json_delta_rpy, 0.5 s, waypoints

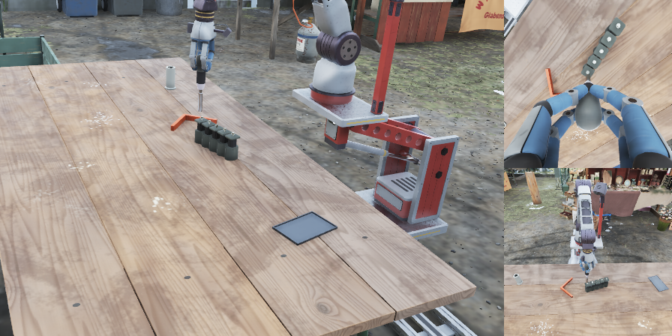R 845 32 1024, 2 -1 -100, 64 77 1, 2, tips 20 -7 144, 18 10 145, -18 12 145, -18 -12 146. Base. Camera 1535 1700 1544, -43 -79 -44, -89 44 7

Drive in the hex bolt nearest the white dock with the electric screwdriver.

{"arm": {"position": {"x": -6.8, "y": 4.2, "z": -17.1}, "grip": 0.00, "thumb": {"thumb_x": -1.9, "thumb_y": 25.3, "thumb_z": -16.7}, "index": {"index_x": 0.0, "index_y": -39.8, "index_z": -28.5}, "middle": {"middle_x": 0.0, "middle_y": -40.9, "middle_z": -29.0}, "ring": {"ring_x": 0.0, "ring_y": 43.5, "ring_z": -32.6}}}
